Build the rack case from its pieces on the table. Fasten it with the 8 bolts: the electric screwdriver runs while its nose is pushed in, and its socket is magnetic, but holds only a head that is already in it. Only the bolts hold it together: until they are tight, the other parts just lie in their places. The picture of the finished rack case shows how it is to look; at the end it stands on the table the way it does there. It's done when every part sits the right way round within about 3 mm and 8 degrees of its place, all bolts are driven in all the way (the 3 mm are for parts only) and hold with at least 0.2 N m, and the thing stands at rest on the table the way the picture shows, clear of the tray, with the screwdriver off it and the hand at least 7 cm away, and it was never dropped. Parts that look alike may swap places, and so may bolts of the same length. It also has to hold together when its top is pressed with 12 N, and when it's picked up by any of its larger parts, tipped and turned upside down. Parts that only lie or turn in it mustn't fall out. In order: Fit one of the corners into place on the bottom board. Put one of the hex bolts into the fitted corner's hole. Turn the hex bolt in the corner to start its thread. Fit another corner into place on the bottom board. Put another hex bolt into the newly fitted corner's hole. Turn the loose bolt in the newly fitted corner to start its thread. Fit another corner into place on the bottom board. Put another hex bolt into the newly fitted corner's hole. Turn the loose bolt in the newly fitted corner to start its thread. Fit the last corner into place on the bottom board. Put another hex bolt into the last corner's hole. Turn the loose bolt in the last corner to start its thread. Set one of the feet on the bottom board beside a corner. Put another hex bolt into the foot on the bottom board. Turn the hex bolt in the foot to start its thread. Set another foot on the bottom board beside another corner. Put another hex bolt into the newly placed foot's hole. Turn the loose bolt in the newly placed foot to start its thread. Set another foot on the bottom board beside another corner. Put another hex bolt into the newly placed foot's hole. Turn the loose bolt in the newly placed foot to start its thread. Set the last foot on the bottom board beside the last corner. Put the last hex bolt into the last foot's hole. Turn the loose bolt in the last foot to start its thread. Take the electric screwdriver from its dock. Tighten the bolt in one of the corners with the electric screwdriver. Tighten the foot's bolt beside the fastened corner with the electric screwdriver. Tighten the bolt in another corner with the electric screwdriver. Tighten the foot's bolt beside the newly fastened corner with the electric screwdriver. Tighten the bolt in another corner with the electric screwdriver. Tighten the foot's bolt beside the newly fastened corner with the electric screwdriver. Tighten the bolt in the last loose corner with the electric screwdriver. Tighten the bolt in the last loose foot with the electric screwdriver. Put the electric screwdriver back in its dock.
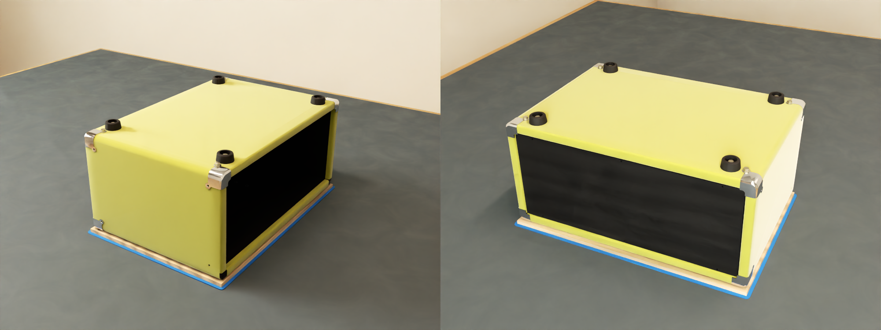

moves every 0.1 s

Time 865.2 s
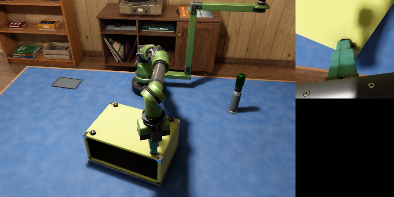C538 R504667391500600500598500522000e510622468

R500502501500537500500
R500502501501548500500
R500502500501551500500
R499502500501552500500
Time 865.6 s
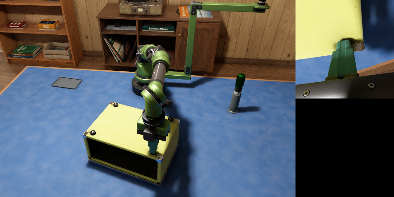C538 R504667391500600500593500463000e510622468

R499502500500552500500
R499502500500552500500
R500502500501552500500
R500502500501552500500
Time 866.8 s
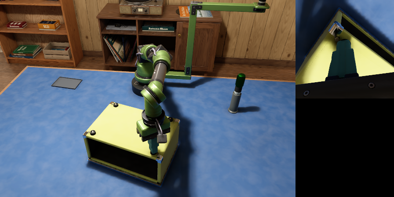C538 R504667391500600499410500457000e512621468

R500502500501551500500
R499502500500552500500
R500502500500552500500
R500502500501552500500
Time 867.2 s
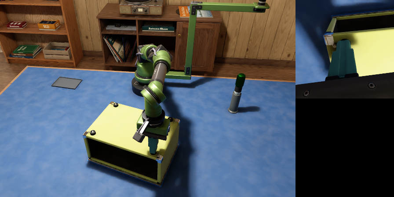C538 R504667391500600500408500540000e512621468

R500502500501552500500
R500502500501551500500
R499502500501551500500
R499502500500552500500
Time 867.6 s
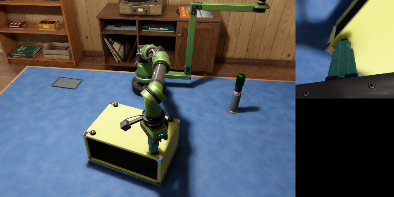C538 R504667391500600500462500592000e511622468

R500502500500552500500
R500502501501552500500
R500502501501552500500
R500502500501551500500
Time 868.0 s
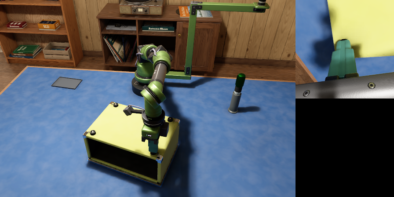C538 R504667391500600500537500593000e512622468

R500501500501551500500
R500501500501536500500
R500501500500516500500
hold
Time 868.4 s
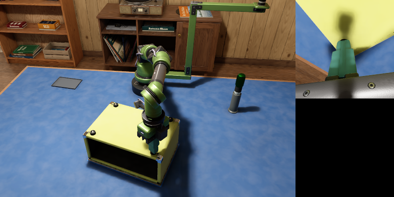C538 R504667391500600500572500569000e511622468

hold
hold
hold
hold
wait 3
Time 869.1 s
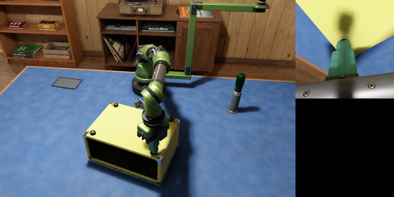C538 R504667391500600500572500569000e511622468

hold
hold
hold
hold
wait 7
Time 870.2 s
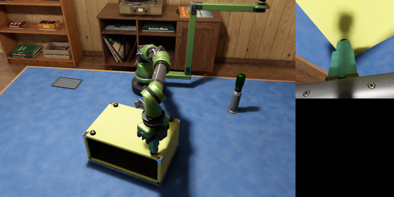C538 R504667391500600500572500569000e511622468

hold
hold
hold
hold
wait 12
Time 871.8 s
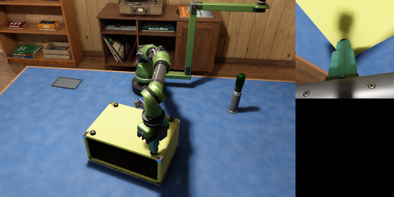C538 R504667391500600500572500569000e511622468

hold
hold
hold
hold
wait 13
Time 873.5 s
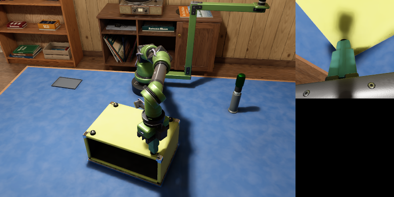C538 R504667391500600500572500569000e511622468

hold
hold
hold
hold
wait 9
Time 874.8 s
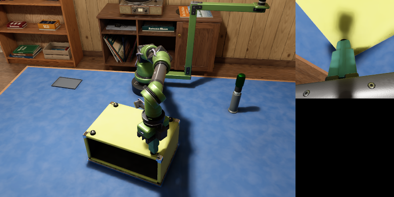C538 R504667391500600500572500569000e511622468

hold
R500499500
R500497500
R500494500
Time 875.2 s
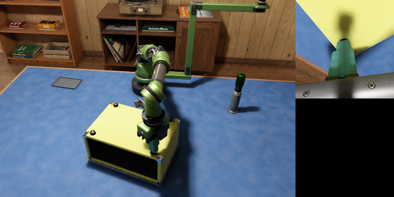C538 R504667391500600500572500569000e511622468

R502491499500499499500
R508489498498499495500
R517488496497499491500
R530485492494499484500
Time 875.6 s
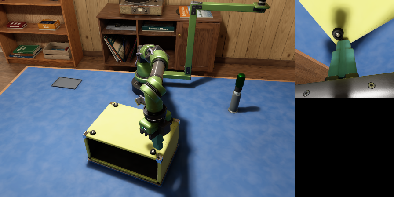C538 R510662390510599497571495570000e509621468

R539482489492499478500
R546477486490499474500
R548472485488500471540
R547467484487501470540
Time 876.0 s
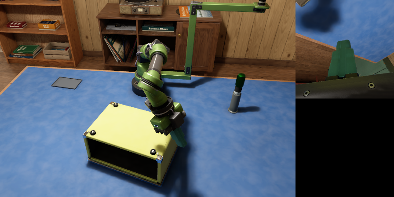C538 R529651383548586481565480573000e509616470

R545461484487502470540
R540456485487504470540
R534452486487507470540
R527448486488509470540
